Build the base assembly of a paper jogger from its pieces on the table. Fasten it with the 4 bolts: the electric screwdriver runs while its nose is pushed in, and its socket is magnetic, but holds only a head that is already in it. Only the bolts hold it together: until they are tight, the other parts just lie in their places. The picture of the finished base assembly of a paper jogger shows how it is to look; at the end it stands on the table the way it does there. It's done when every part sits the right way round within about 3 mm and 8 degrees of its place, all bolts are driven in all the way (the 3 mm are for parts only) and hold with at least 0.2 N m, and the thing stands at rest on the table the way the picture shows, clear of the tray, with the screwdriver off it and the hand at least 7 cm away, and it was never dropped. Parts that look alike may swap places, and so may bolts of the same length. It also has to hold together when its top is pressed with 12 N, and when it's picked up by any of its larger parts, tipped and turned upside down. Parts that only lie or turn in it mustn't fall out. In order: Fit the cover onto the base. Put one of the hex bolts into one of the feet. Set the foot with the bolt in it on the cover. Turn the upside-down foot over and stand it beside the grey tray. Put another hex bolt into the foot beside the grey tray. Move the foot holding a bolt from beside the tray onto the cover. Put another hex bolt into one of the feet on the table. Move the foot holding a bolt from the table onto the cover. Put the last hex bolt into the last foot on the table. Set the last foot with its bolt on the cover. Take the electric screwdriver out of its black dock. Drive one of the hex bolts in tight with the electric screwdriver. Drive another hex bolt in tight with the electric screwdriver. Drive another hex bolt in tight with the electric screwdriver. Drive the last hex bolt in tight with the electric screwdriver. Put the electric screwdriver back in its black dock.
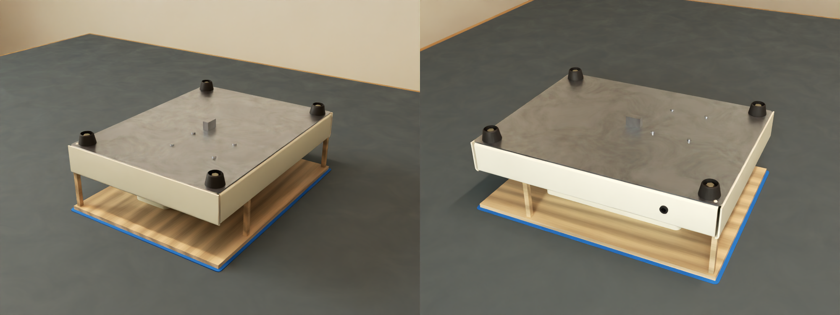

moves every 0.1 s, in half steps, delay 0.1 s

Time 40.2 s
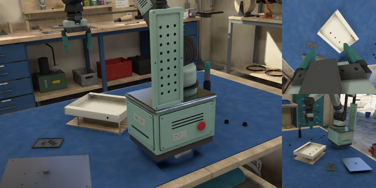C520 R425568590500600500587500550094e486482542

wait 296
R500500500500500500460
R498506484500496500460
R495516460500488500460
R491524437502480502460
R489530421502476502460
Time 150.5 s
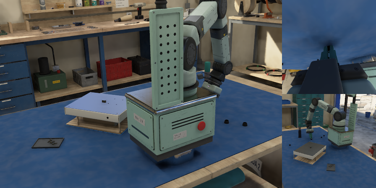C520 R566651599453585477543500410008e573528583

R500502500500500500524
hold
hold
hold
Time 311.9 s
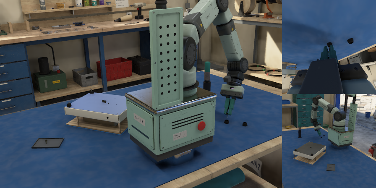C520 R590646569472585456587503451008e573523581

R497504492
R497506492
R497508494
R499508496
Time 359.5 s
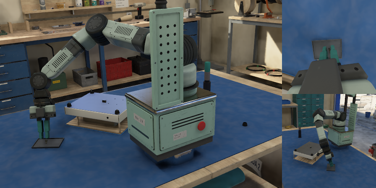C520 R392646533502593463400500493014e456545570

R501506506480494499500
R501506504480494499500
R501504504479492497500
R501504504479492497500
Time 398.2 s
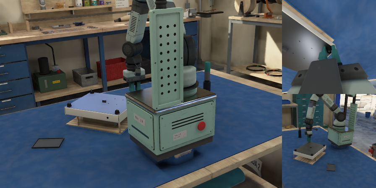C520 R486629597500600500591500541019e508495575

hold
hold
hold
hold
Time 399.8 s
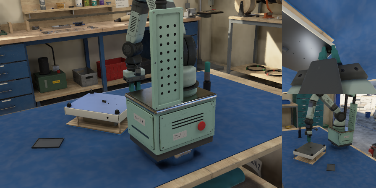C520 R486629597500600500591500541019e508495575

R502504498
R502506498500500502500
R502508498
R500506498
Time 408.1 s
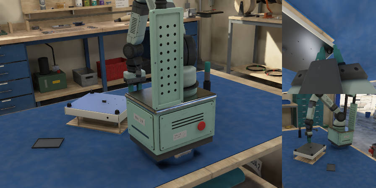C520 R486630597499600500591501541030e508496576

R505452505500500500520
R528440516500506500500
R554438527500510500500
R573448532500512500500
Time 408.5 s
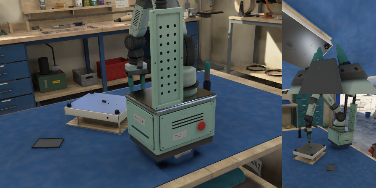C520 R490620599499600500592500539050e514490571

R586456537500514500500
R590462538500514500500
R592464540500512500500
R592468538500512500500
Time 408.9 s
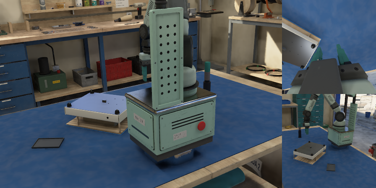C520 R508611607499600500596501529050e528485566

R592468536500514498500e554496484
R592466538500514498500
R590468540500512500500
R593470542500512500500
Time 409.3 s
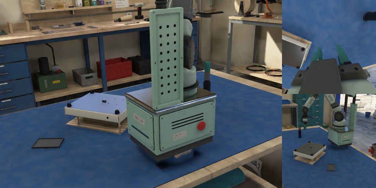C520 R528603615500600500598500520050e540484563

R593474542500512500500
R593476544500514500500
R595476543500514498500
R588476540500512498500
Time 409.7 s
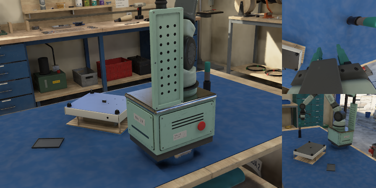C520 R548598625499600500599501510050e549486562

R590474538502512500500
R590472538502514500500
R588470538500514500500
R580474537500512500500e536528513
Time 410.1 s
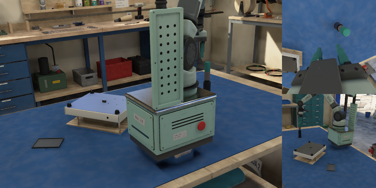C520 R565593632500600500600500502050e556490564

R569480533500510500500
R556482527500508498500
R539484519
R519492509500502500500
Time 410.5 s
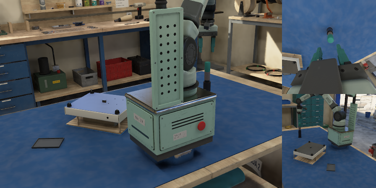C520 R581587640500600500600500494050e562496567

R506498503
hold
hold
hold
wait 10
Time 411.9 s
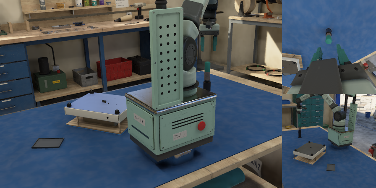C520 R582586640500600500600500494050e563497568

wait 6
R500502500
R500522500
R498548502
R496578503
R497596505502500500500
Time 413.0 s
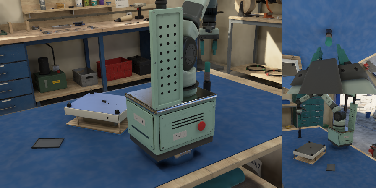C520 R582594641500600500600500494050e564499569

R498598502
R502588502
R502568502
R502548500
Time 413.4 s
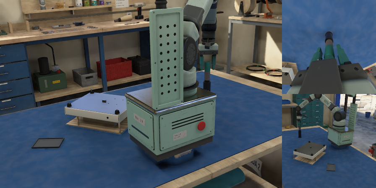C520 R582614641500600500600500494050e566507575

R500526500
hold
hold
R500500500500500500460
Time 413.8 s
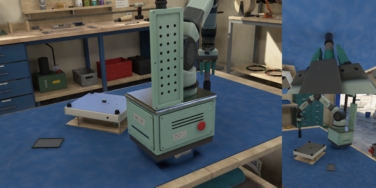C520 R582618641500600501600500494050e567511578

R500500500500500500460
R500500500500500500460
R500500500500500500460
hold
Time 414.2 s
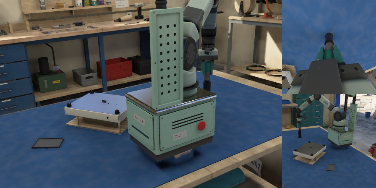C520 R582618641500600501600500494030e567511578

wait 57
R500498500
R500478498
R502450498e497474480
R502418502
R503400504
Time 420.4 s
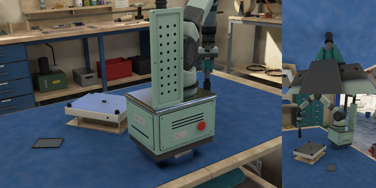C520 R582614641500600501600500494030e567508576

R495390505
R490394501
R459418496
R424446490500498500500
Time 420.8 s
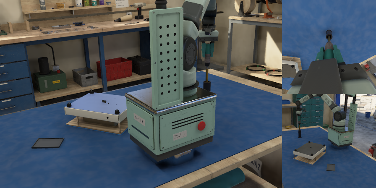C520 R581592641500600501600500493030e563499569

R398470490e455462484
R386482490
R386494490498498500500
R387500489
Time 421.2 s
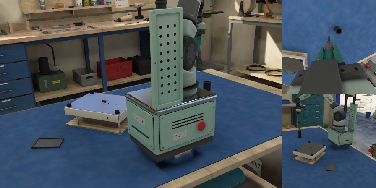C520 R561584639500600501600500494030e553490566

R393504488
R397504488500498500500
R395502488
R397500488e464492501
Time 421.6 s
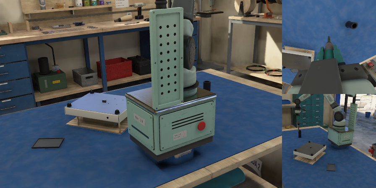C520 R541584637500600500600500495030e543487565

R396500490
R396500490500498500500
R391498489
R395496486500498500500
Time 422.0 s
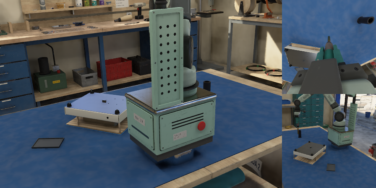C520 R515585634500600500600500497030e534486566

R397496488
R395496488500498502500
R396498490
R398498492500498500500
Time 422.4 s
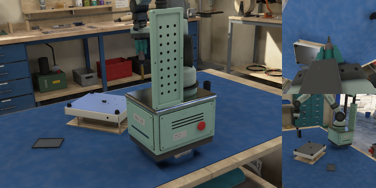C520 R496584632500600500600500498030e524486567

R396498490e456516516
R395498488500498500500
R393498488
R389498487
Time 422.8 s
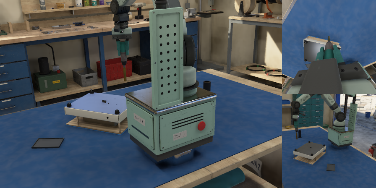C520 R470584629500600500600500499030e514489570

R389500489500498502500
R396502492
R402504493
R406502493500498500500
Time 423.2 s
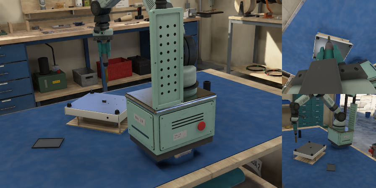C520 R447584626500600500600500500030e501495573

R426500494
R445500495
R467500498
R488500500
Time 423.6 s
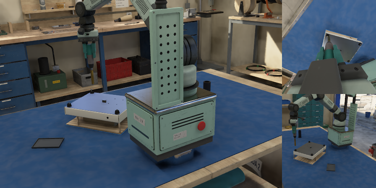C520 R431585625500600500600500501030e490502574

hold
hold
hold
hold
R500498500
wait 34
R494502499501500496500
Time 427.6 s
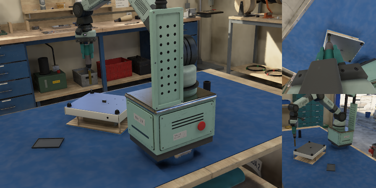C520 R429585625500600500600500501030e489503574

R486506498502500488500
R473514494503500481500
R462522491505500475500
R456526488506500471500
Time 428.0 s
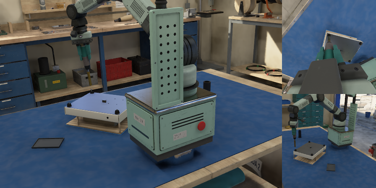C520 R425587624510599502600490501030e483507574

R456526486508500469500
R462526489506500471500
R469524492507500475500
R475518497505500479500
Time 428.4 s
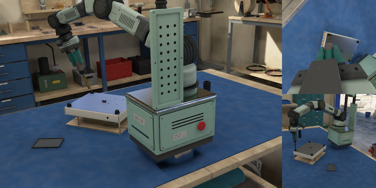C520 R417593621531595506595469500030e465523571

R481514497503498481500
R492510497
R500506500501500496500
R506506503
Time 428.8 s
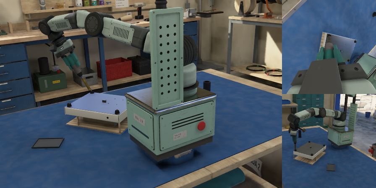C520 R413595621541591509591459500030e456539568

R506506503
R506506503
R506508501
R504508501
